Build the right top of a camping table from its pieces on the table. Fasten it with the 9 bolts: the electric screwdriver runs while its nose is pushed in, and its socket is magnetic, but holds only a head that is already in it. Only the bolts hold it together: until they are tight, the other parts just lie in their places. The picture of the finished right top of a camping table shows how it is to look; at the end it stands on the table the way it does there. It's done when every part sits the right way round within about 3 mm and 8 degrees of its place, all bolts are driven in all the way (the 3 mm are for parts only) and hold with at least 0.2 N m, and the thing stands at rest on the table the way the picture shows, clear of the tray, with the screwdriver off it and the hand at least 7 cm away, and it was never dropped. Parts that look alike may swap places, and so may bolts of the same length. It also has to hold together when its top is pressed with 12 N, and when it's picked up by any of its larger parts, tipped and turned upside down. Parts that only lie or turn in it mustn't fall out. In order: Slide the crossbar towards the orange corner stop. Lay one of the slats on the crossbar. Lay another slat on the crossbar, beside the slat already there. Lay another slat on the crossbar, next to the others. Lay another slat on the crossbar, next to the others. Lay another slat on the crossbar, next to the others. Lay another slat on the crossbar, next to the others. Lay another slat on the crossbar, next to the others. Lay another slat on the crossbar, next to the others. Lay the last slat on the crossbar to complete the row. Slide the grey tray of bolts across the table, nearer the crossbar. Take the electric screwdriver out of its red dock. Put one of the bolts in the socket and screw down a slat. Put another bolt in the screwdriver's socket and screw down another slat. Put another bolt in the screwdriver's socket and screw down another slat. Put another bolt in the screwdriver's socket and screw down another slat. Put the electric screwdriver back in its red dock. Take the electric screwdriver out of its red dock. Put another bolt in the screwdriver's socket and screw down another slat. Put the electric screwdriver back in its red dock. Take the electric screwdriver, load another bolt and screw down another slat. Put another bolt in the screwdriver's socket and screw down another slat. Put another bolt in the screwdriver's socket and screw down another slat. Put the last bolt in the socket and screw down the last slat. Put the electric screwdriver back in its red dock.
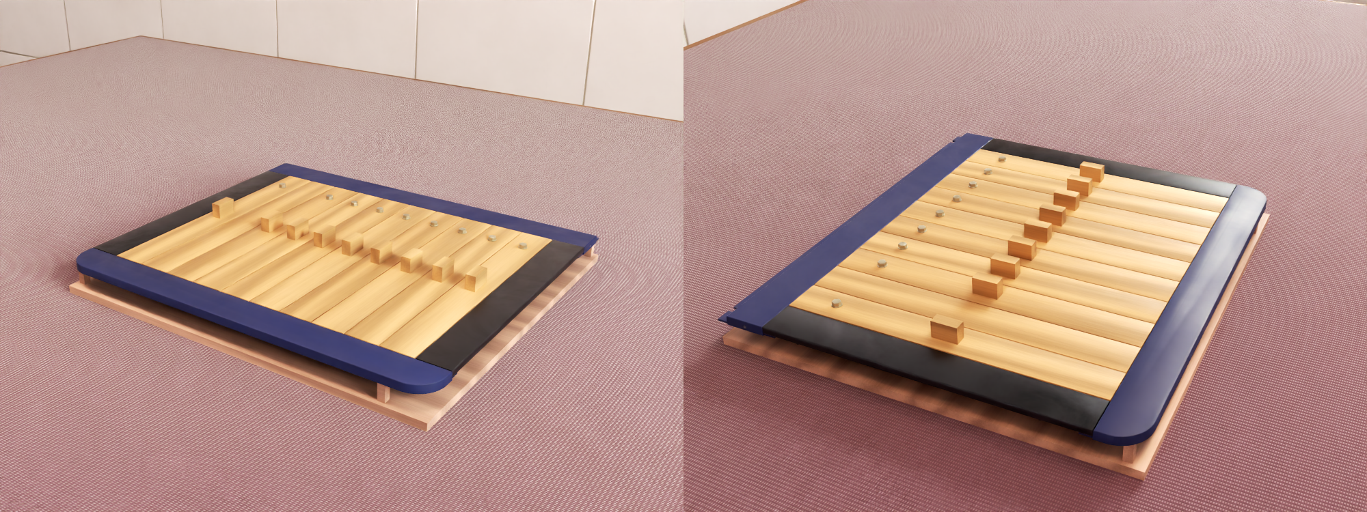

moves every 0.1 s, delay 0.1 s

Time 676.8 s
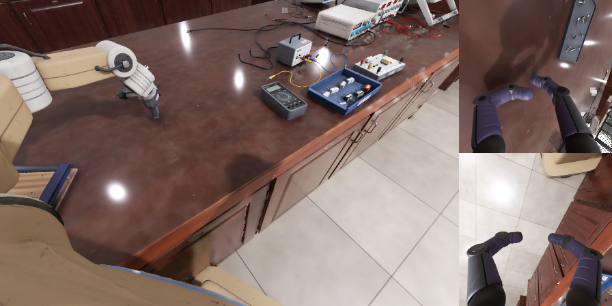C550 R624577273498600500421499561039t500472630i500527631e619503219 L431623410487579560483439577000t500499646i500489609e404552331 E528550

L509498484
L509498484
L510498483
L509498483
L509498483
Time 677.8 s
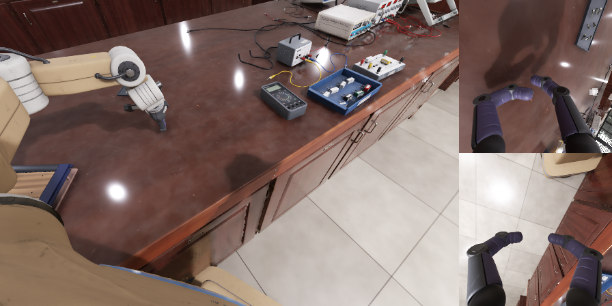C550 R624577273498600500421499561039t500472630i500527631e618503219 L441623394487579560483439577000t500499646i500489609e403553330 E528550

L509498484
L510498484
L509498484
L509498484
L509498484
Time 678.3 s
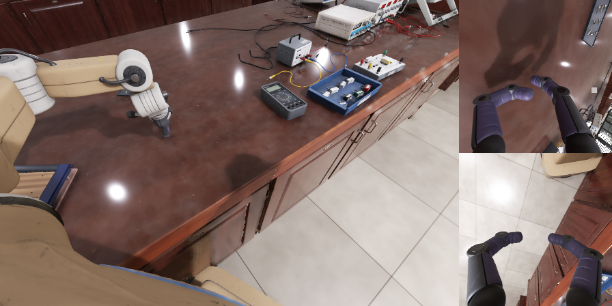C550 R624577273498600500421499561039t500472630i500527631e618503219 L446622385487579560483439577000t500499646i500489609e405553331 E528550

L509498484
L509498484
L509498483
L509498483
L509498484
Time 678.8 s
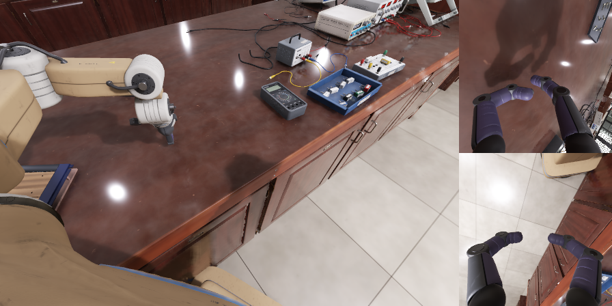C550 R624577273499600500421499561039t500472630i500527631e618503219 L450622378487579560483439577000t500499646i500489609e410550334 E528550

L509498484
L509498484
L509498484
L509498483
L508498484
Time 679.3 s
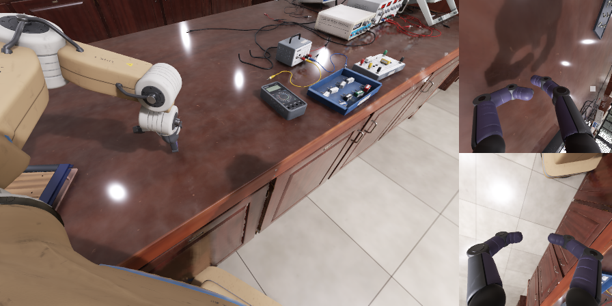C550 R624577273499600500421499561039t500472630i500527631e618503220 L455622369487579560483439577000t500499646i500489609e422539338 E528550

L508498484
L509498483
L509499483
L509499484
L509498484
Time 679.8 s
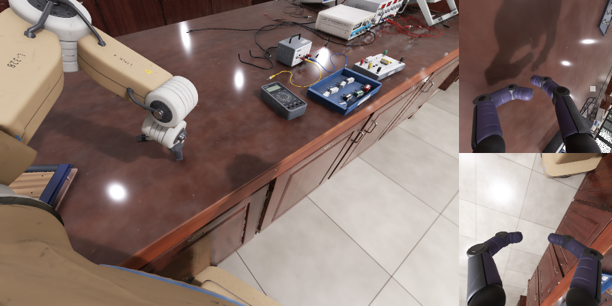C550 R624577273498600500421499561039t500472630i500527631e618503220 L459622362487579560483439577000t500499646i500489609e432534339 E528550

L509498483
L508498484
L508499484
L508499485
L508498486
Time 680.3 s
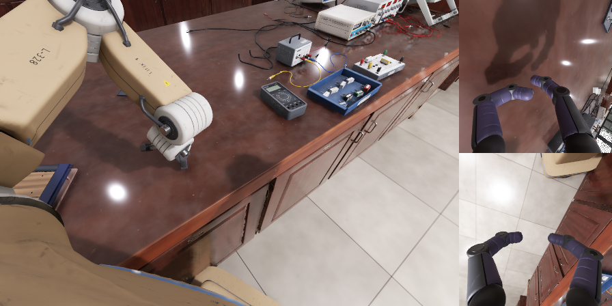C550 R624577273498600500421499561039t500472630i500527631e618503220 L464622354487579560483439577000t500499646i500489609e446530338 E528550

L506498488
L504499490
L503499493
L502499495
hold
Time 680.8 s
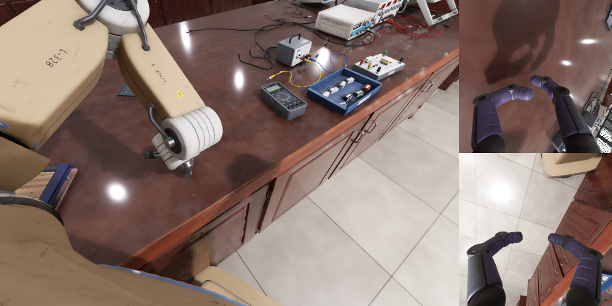C550 R624577273498600500421499561039t500472630i500527631e618503220 L467621349487579560483439577000t500499646i500489609e456528335 E528550

L499499498
hold
hold
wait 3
L498499500e500495499
L498499501
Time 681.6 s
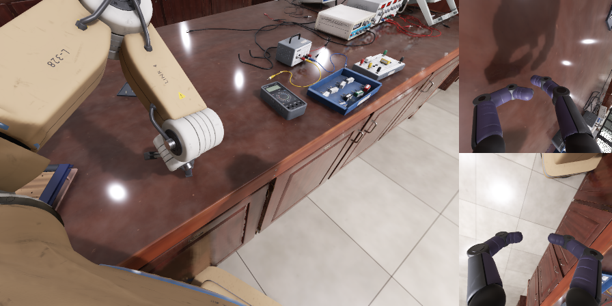C550 R624577273498600500421499561039t500472630i500527631e618503220 L467621348487579559483439577000t500499646i500489609e457527335 E528550

L497498503e496492499
L496497505499500499500
L495496506e489491501
L496492506
L497484506
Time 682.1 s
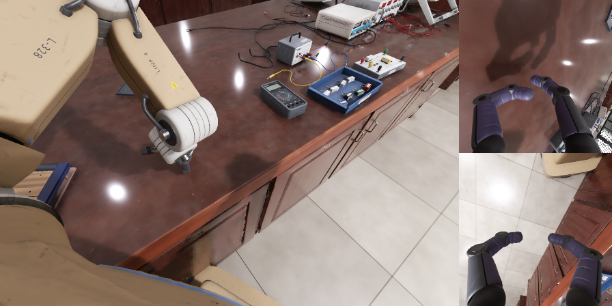C550 R624576273498600500421499561039t500472630i500527631e618503219 L466620351488580559482440578000t500499646i500489609e454523334 E528550

L497477506e485477495
L498469508e486467490
L498466509
L499465509
L499468509
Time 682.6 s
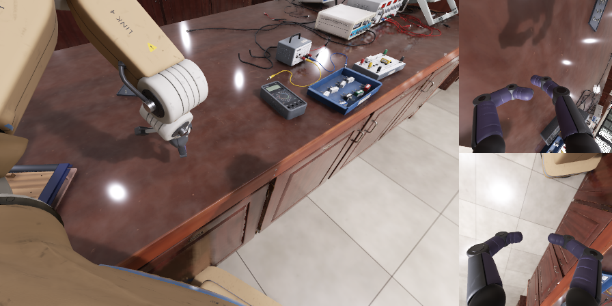C550 R624576273498600500421499561039t500472630i500527631e618503220 L465606355488580559482440578000t500500646i500489609e447510331 E528550

L499475507
L499483504
L499491502
L499496500
hold
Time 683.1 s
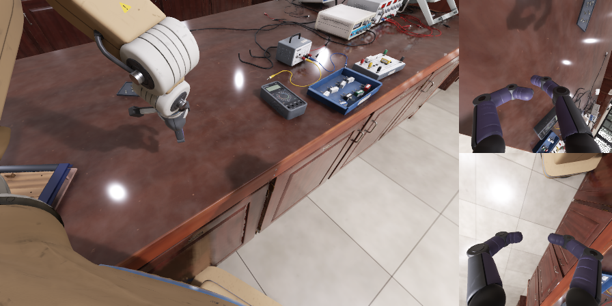C550 R624576273498600500421499561039t500472630i500527631e618503220 L465597358488580559482440578000t500500646i500489609e439503328 E528550

hold
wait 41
L499499501
L496498505
L492498510
L486498518
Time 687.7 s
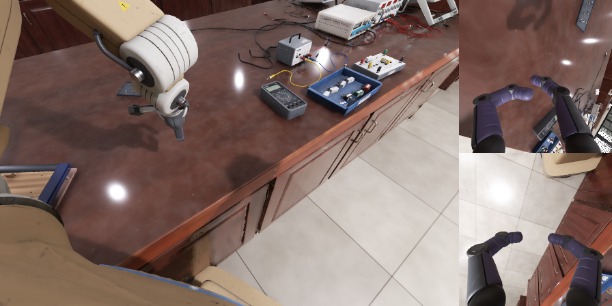C550 R624576273498600500421499561039t500472630i500527631e618503220 L464597360488580559482440578000t500500646i500489609e438503328 E528550

L481498527e472507501
L475498536
L471498542e457521504
L470497543e457529505
L469498543e463532503
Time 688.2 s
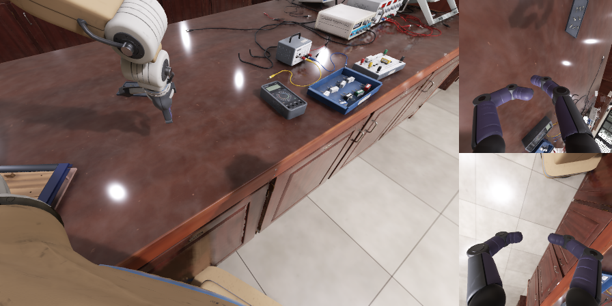C550 R624576273498600500421499561039t500472630i500527631e618503219 L452596379488580558482440578000t500500646i500489609e417512330 E528550

L469498544e471531501
L470497544e479528501
L470497545e486525502
L470497544e493521504
L470497544
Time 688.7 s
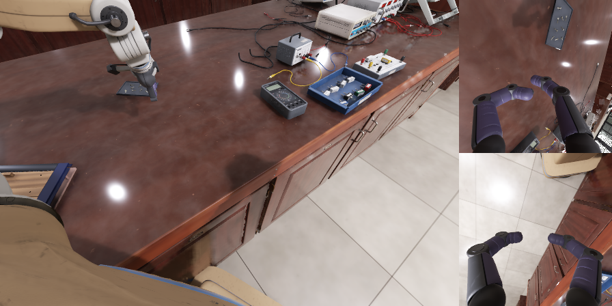C550 R624576273498600500421499561039t500472630i500527631e618503219 L438595401487581558482441579000t500500646i500489609e407522330 E528550

L471497544
L472497544
L474496541502500501500e523513512
L478497534
L484498526501500500500
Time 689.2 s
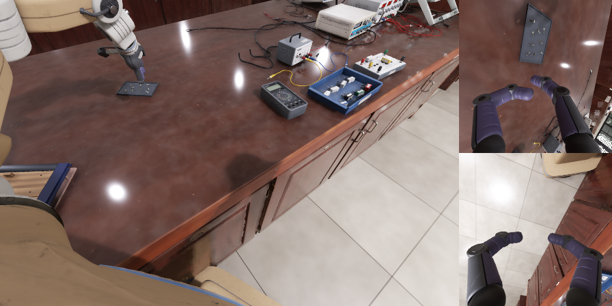C550 R624575273499600500421499561039t500472630i500527631e618502219 L422595423487580558482440578000t500500646i500489609e411528333 E528550

L490497518
L495497510
hold
hold
L501499498
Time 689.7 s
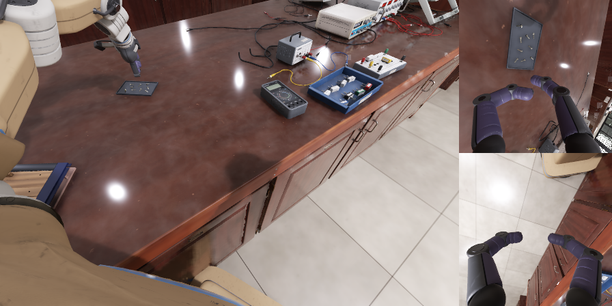C550 R624575273499600500421499561039t500472630i500527631e618502219 L418594430487580559482440578000t500500646i500489609e421531336 E528550

hold
hold
hold
R500502499 L500501498
R500509499 L500508498e504514503
R500518498e501517504 L500517498e503524503
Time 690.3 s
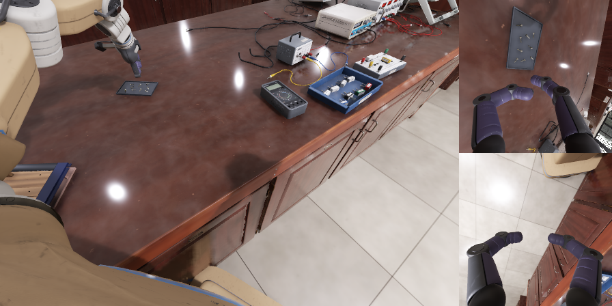C550 R624576273498600500421499561039t500472630i500527631e618502219 L418595431487580559482440578000t500500646i500489609e421532337 E528550

R500525498e501525503 L500525497e500531503
R500527499e501529504 L500526498e499533503
R500527499e501530504 L500527497e498534503
R500525498e500528503 L500524497e498531502
R500518498e498522502 L500517498e499525502
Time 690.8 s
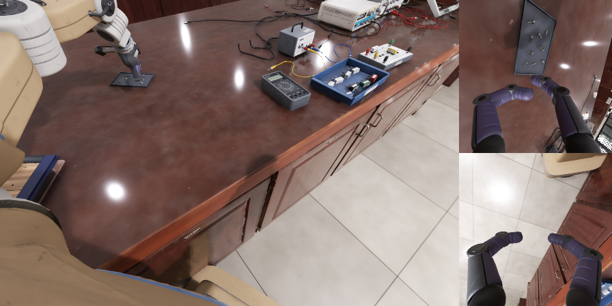C550 R623578271498600500421499561039t500472630i500527631e619503218 L417597429487580558482440578000t500500646i500489609e418535336 E528550

R499511498 L501509498
R499502498 L500501498
hold
L500499497
hold
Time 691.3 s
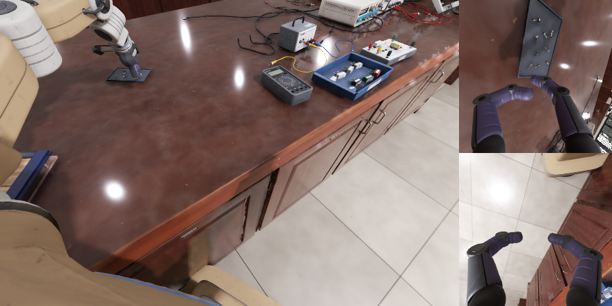C550 R623577270499600500421499561039t500472630i500527631e619503216 L417596428487580559482440578000t500500646i500489609e416536335 E528550

hold
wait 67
L500499498
L500502498
L499507498
L498513499
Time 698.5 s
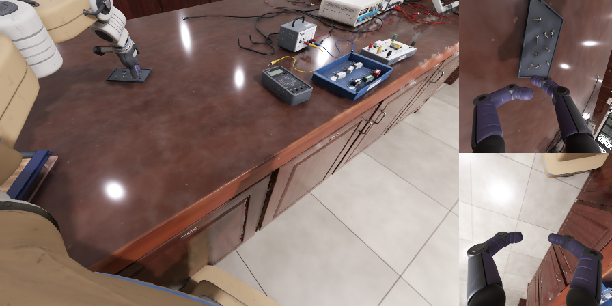C550 R623577270499600500421499561039t500472630i500527631e619503216 L417598428487580559482440578000t500500646i500489609e416537335 E528550

L497516500501500500500
L499515500
L500511499
L501506498
L500503497
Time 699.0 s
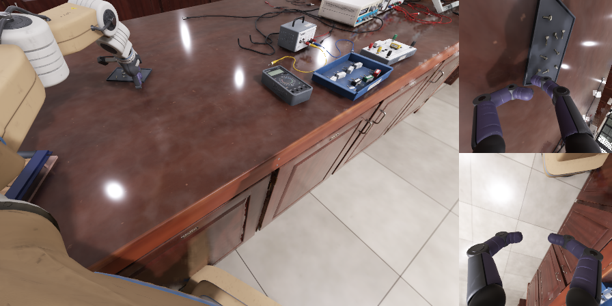C550 R623577270499600500421499561039t500472630i500527631e619503216 L416605429487580559482439578000t500500646i500489609e417541335 E528550

hold
L500498497
hold
R500499499
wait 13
L501497496
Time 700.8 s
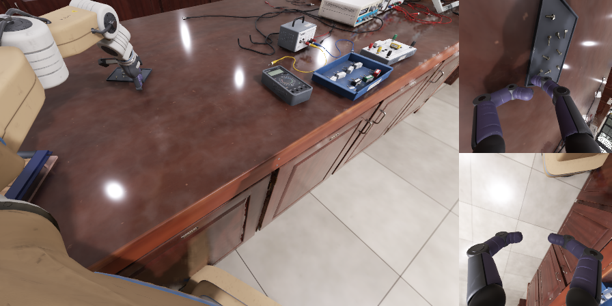C550 R623577270499600500421499561039t500472630i500527631e619503216 L416606429487579559482439578000t500500646i500489609e416541335 E528550

L502497495
L502500495
L503500495
L504498494
L504495492
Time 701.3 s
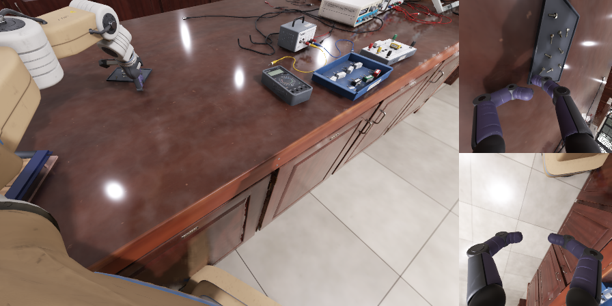C550 R623577270498600500421499561039t500472630i500527631e619503217 L417606428487579559482439577000t500501646i500489609e414541335 E528550

L504496491
L505498490
L506499490
L507498490
L509497489t500493497
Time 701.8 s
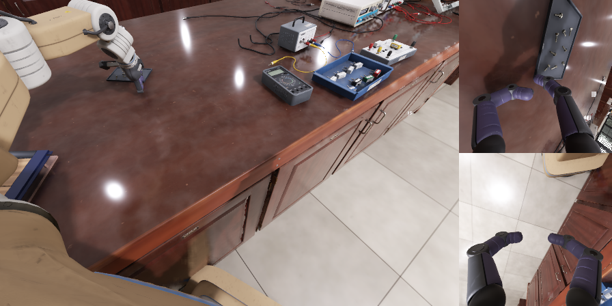C550 R623577270499600500421499561039t500472630i500527631e619503216 L419606423486579559482439577001t500506649i500489609e409541333 E528550

L511497487
L512497485
L509498486t500493496
L506500490t500500499
L504499493t500502501
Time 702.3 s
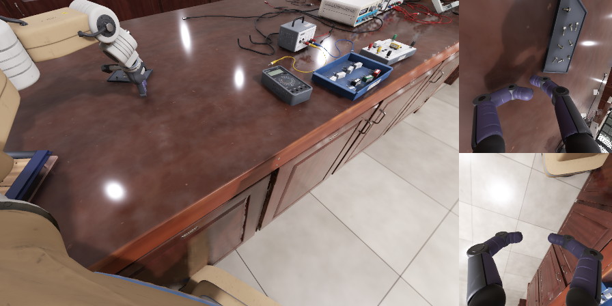C550 R623577270498600500421499561039t500472630i500527631e619503217 L423605418487579560482439577000t500498645i500489609e405541331 E528550

L503497494
L503497495
hold
hold
hold
hold
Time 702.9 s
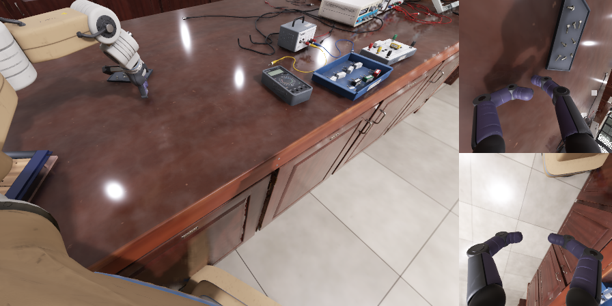C550 R623577270499600500421499561039t500472630i500527631e619503217 L424605416487579559482439578000t500500646i500489609e404541331 E528550

Le502516501
hold
hold
hold
hold
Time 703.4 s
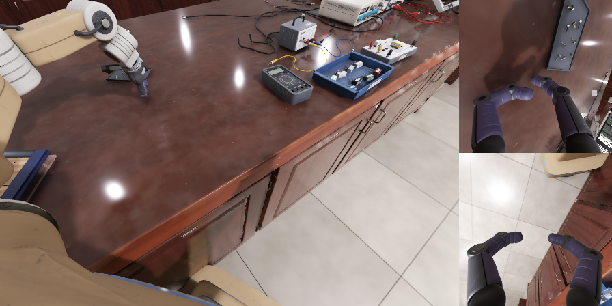C550 R623576270499600500421499561039t500472630i500527631e618503216 L424604416487580559482439578000t500500646i500489609e404544331 E528550

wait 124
L500496499
L500493499
L500487499
L500480498
L501470498
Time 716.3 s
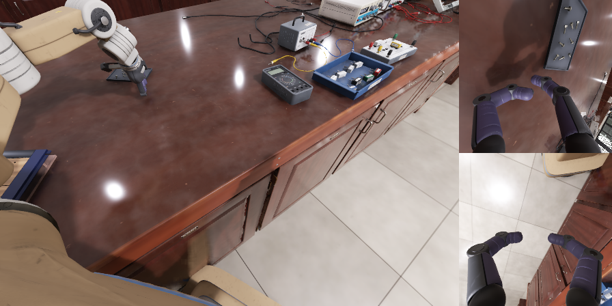C550 R623576270499600500421499561039t500472630i500527631e618503216 L424602416487579559482439578000t500500646i500489609e404543331 E528550

L501462498
L501458498
L501460498
L500466499
L500476499
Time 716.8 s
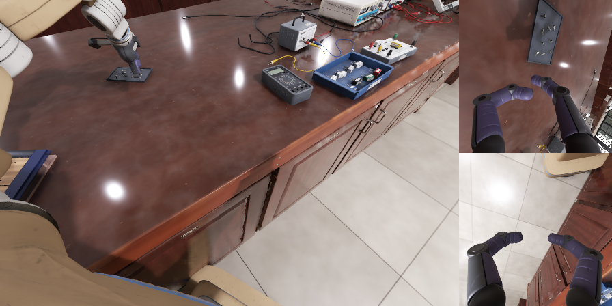C550 R623576270499600500421499561039t500472630i500527631e618503216 L425583416487579559482439577000t500500646i500489609e406534331 E528550

L500485499
hold
hold
hold
hold
hold
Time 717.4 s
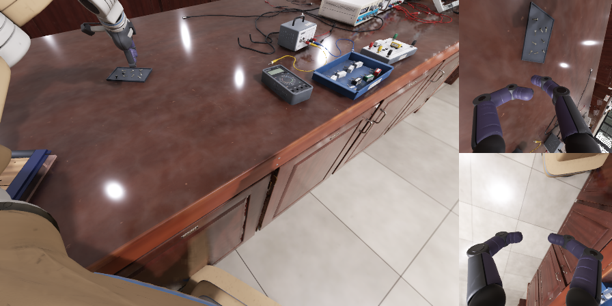C550 R623576270499600500421499561039t500472630i500527631e618503216 L424578416487580559482439578000t500500646i500489609e407532331 E528550

Lt500509503i500497509
Lt500532508i500482529
Lt500549505i500456537
Lt500554499i500448527
Lt500543493i500456509
hold
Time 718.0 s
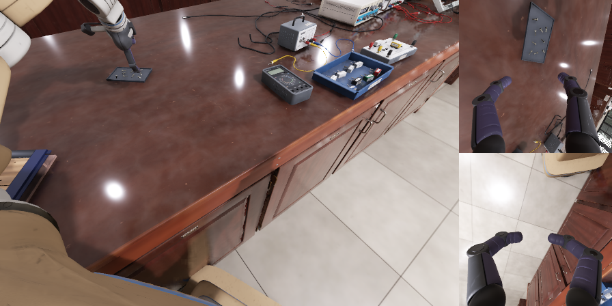C550 R623576270498600500421499561039t500472630i500527631e618503216 L424578416487580559482439578099t500557652i500441649e407532331 E528550

Lt500511495i500491498
Lt500504498i500497499
Lt500502499
hold
B502499500
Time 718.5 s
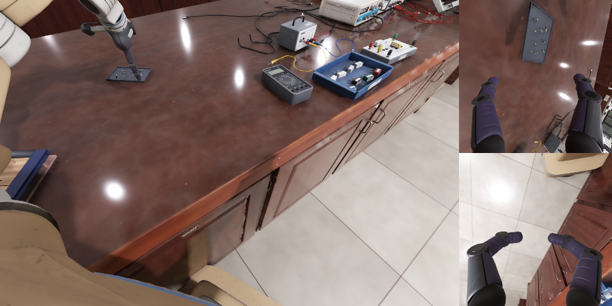C550 R623576270499600500421499561039t500472630i500527631e618503216 L424578416487579559482439578126t500575646i500426647e407532331 E528550

B507497500
B515493499
B524488499
B531485499
B536482499
